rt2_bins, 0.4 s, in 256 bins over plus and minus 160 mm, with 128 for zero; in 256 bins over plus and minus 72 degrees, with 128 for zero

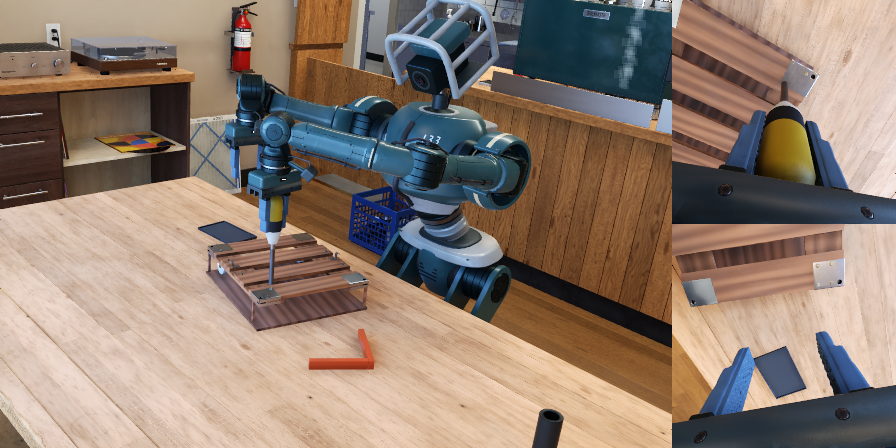R 420 -258 252, 1 0 -100, 99 -13 1, 59. L 549 8 229, -1 -1 -100, 100 5 -1, 35. Base. Camera 1475 1142 803, -65 -67 -36, -73 68 8

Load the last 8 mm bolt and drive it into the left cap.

0 128 128 128 128 128 128 117 128 128 124 128 128 128 255 128 128 128
